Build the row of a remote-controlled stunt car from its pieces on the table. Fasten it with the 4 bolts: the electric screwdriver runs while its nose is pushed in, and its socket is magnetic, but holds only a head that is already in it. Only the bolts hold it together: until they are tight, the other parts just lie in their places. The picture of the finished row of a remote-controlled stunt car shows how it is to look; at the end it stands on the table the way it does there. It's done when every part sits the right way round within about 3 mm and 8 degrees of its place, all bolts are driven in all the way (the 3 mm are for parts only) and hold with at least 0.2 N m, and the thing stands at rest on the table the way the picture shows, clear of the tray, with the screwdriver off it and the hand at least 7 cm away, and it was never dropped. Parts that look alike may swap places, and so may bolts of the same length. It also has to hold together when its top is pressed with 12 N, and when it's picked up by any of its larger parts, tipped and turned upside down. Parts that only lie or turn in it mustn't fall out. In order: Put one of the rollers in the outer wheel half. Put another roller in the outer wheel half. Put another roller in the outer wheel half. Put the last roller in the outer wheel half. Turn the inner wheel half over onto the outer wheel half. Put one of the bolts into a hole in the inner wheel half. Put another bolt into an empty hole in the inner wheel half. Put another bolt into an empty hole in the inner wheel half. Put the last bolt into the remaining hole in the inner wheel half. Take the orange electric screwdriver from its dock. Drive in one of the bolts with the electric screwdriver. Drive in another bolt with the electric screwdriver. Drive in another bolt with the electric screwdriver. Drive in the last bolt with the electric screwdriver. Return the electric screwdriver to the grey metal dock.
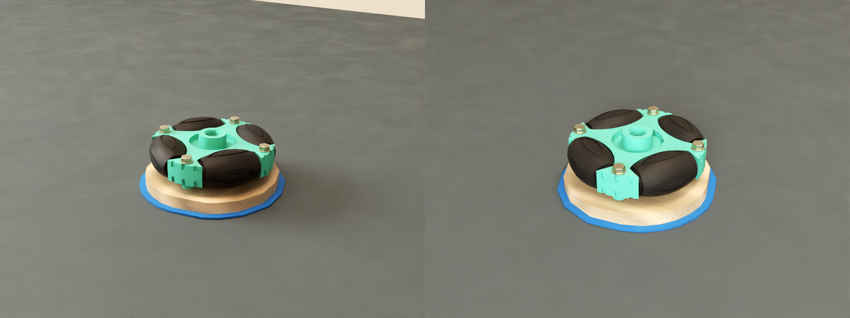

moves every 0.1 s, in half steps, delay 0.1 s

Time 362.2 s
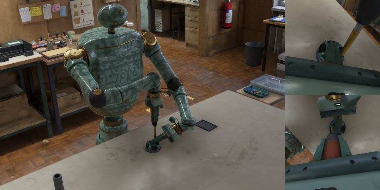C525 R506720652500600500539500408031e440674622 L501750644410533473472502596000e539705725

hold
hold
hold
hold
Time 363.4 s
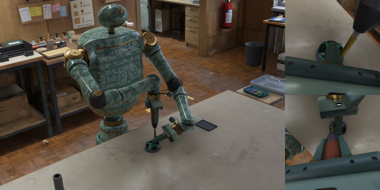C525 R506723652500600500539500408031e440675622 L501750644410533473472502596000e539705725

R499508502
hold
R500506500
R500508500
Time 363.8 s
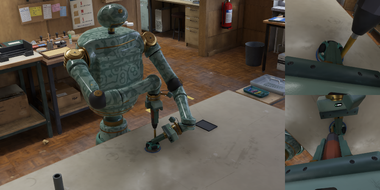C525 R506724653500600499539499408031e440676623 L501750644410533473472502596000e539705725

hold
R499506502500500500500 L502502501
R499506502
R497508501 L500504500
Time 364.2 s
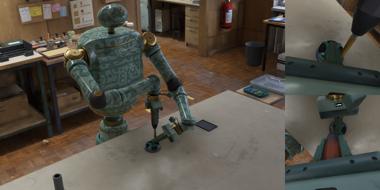C525 R506724653500600499539499408031e440676623 L501750644410533473472502596000e539705725

hold
hold
R500508500
hold
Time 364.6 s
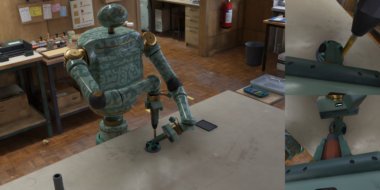C525 R506724653501600499539499408031e440676623 L501750644410533473472502596000e539705725

hold
hold
hold
R500508500
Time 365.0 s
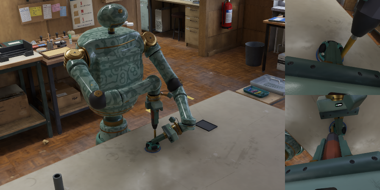C525 R506725653500600499539499408031e440676623 L501750644410533473472502596000e539705725

hold
R497508501
hold
hold
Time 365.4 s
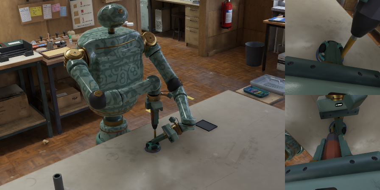C525 R506725653501600499539499408031e440676623 L501750644410533473472502596000e539705725

R500508500
hold
hold
hold
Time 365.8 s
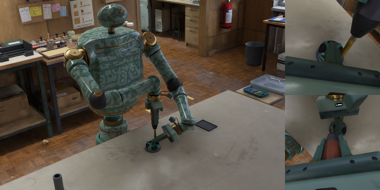C525 R506725653500600499539499408031e440676623 L501750644410533473472502596000e539705725

hold
R498508499
hold
R499508502
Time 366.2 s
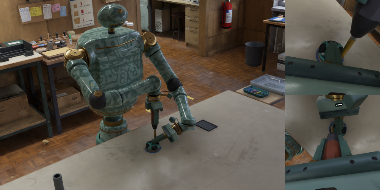C525 R506725653500600500539499408031e440676623 L501750644410533473472502596000e539705725

R499508502
hold
hold
R498508499
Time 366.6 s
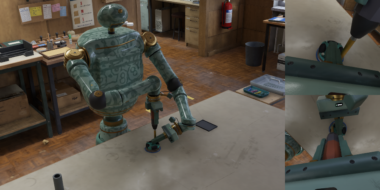C525 R506725653500600499539499408031e440676623 L501750644410533473472502596000e539705725

hold
hold
hold
R500508500
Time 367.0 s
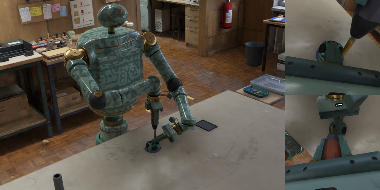C525 R506725653500600499539499408031e440676623 L501750644410533473472502596000e539705725

hold
hold
hold
hold
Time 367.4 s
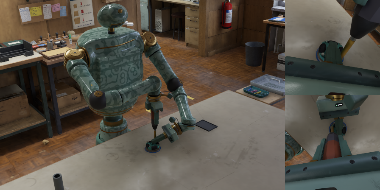C525 R507725653500600499539499408031e440676623 L501750644410533473472502596000e539705725

hold
hold
hold
R497510501
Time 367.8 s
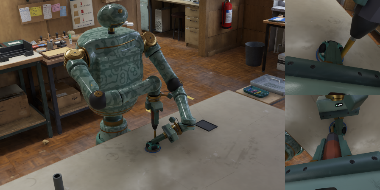C525 R507725653500600499539499408031e440676623 L501750644410533473472502596000e539705725

hold
R498508499
hold
hold
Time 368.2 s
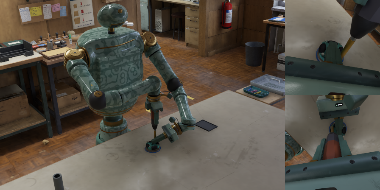C525 R506725653500600499539499408031e440676623 L501750644410533473472502596000e539705725

hold
hold
hold
Re503472488
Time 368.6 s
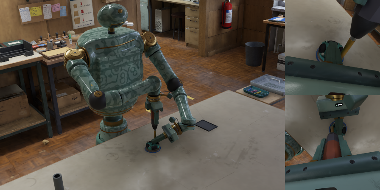C525 R506725653500600499539499408031e440676623 L501750644410533473472502596000e539705725

R499506502
R499500502
R497492501
R496482499
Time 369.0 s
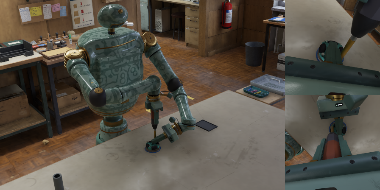C525 R506724653500600499539499408031e441672621 L501750644410533473472502596000e539705725

R488476497
R476474493
R463484490
R453494488
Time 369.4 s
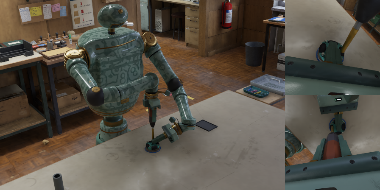C525 R503720652500600500539499408031e439670619 L502750644410533473472502596000e539705725

R459500490
R477502495
R491500499
hold
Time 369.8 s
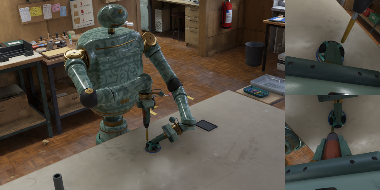C525 R496721650500600500539500408031e431670616 L501750644410533473472502596000e539705725

hold
hold
hold
hold
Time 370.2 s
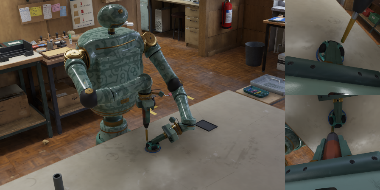C525 R495721650500600500539500408031e431670616 L501750644410533473472502596000e539705725

hold
hold
hold
hold
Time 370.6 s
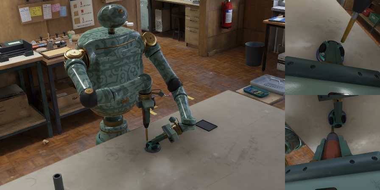C525 R495721650500600500539500408031e431670616 L501750644410533473472502596000e539705725

hold
hold
hold
hold
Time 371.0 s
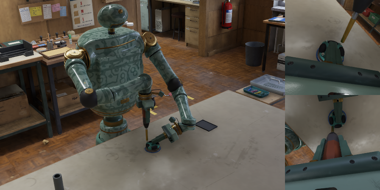C525 R495721650500600500539500408031e431670616 L501750644410533473472502596000e539705725

hold
hold
hold
hold
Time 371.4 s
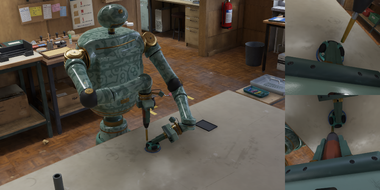C525 R495721650500600500539500408031e431670616 L501750644410533473472502596000e539705725

hold
hold
hold
hold
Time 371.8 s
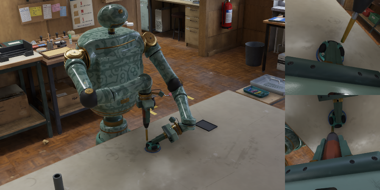C525 R495721650500600500539500408031e431670616 L501750644410533473472502596000e539705725

hold
hold
hold
hold
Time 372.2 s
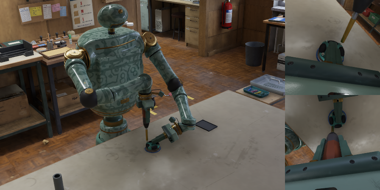C525 R495721650500600500539500408031e431670616 L501750644410533473472502596000e539705725

hold
hold
hold
hold
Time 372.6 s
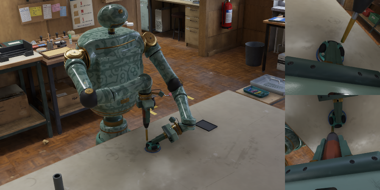C525 R495721650500600500539500408031e431670616 L501750644410533473472502596000e539705725

hold
hold
hold
hold
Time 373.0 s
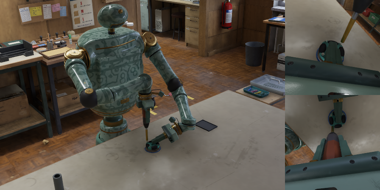C525 R495721650500600500539500408031e431670616 L501750644410533473472502596000e539705725

hold
hold
hold
R500502500
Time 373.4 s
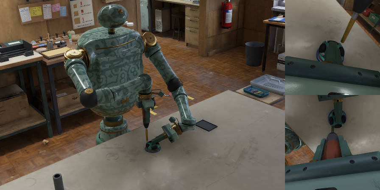C525 R495721650500600500539500408031e431670616 L501750644410533473472502596000e539705725

R500506500
R500508500
R500508500
R500508500
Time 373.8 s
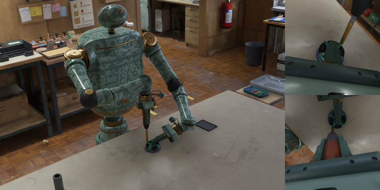C525 R496723650500600500539500408031e431671616 L501750644410533473472502596000e539705725

R500510500
hold
hold
R499506502
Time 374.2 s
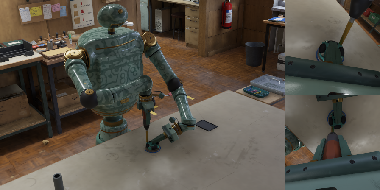C525 R496723649500600499539499408031e431671616 L501750644410533473472502596000e539705725

R499508502500500500500
hold
hold
R500506500
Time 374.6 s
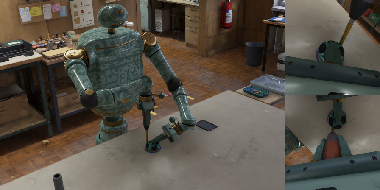C525 R496724650500600499539499408031e431672616 L501750644410533473472502596000e539705725

R500508500
hold
R497508501
hold
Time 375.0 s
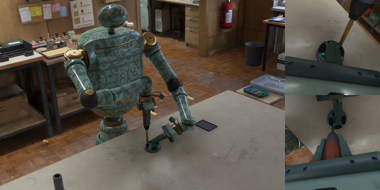C525 R496724649500600499539499408031e431672616 L501750644410533473472502596000e539705725

hold
R500508500
hold
hold
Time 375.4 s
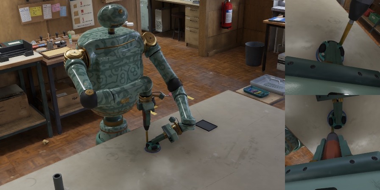C525 R496724649500600499539499408031e431672616 L501750644410533473472502596000e539705725

R499508502
hold
hold
R498508499
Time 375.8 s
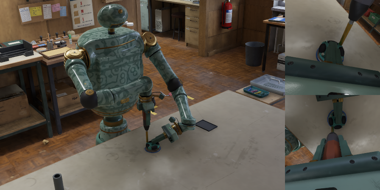C525 R496724650500600499539499408031e431672616 L501750644410533473472502596000e539705725

hold
hold
R499508502
hold
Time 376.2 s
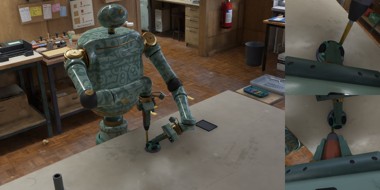C525 R496725649500600499539499408031e431672616 L501750644410533473472502596000e539705725

hold
hold
R500508500
hold
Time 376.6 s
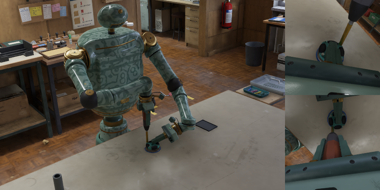C525 R496725650500600499539499408031e431672616 L501750644410533473472502596000e539705725

hold
R497508501
hold
hold
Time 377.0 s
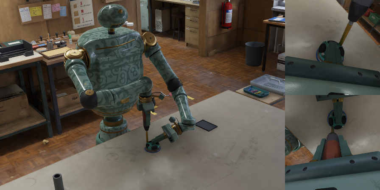C525 R496725650500600499539499408031e431672616 L501750644410533473472502596000e539705725

R500508500
hold
hold
R499508502
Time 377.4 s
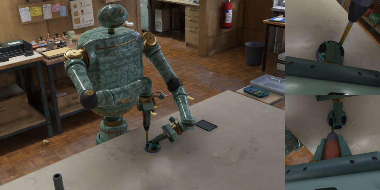C525 R496725649500600499539499408031e431672616 L501750644410533473472502596000e539705725

hold
hold
R498508499
hold
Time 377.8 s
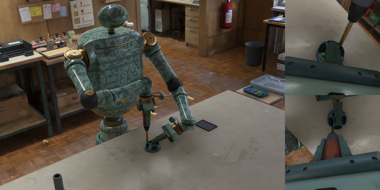C525 R496725650500600499539499408031e431672616 L501750644410533473472502596000e539705725

hold
R499510502
hold
hold
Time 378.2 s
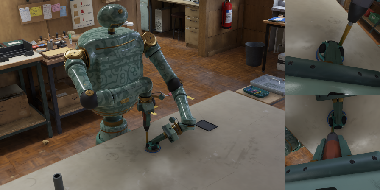C525 R496725650500600499539499408031e431672616 L501750644410533473472502596000e539705725

hold
hold
hold
hold
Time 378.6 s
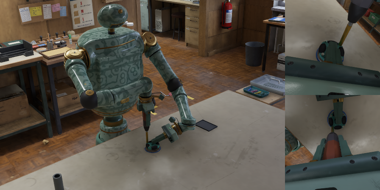C525 R496725650500600499540499408031e431672616 L501750644410533473472502596000e539705725

hold
hold
R500506500
R498500499
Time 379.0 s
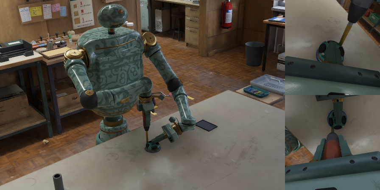C525 R496725650500600499539499408031e431673617 L501750644410533473472502596000e539705725

R498492499
R498484499
R503478492
R507474478
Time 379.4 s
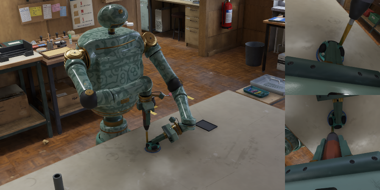C525 R496723649500600499539499408031e431672616 L501750644410533473472502596000e539705725

R510482466
R510492456
R509500458
R504502472
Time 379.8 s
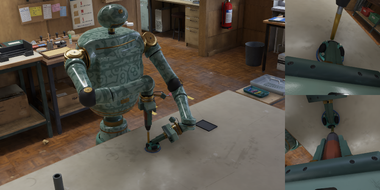C525 R498720641500600500539500408031e430668615 L501750644410533473472502596000e539705725

R502502487
R501500496
hold
hold
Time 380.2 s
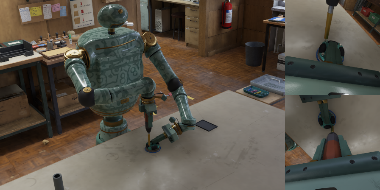C525 R498721638500600499539499408031e430668614 L501750644410533473472502596000e539705725

hold
hold
hold
hold
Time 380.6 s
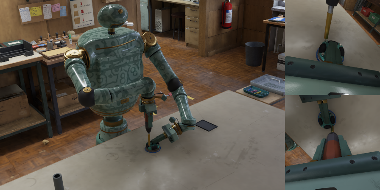C525 R498721638500600499539499408031e430668614 L501750644410533473472502596000e539705725

hold
hold
hold
hold
hold
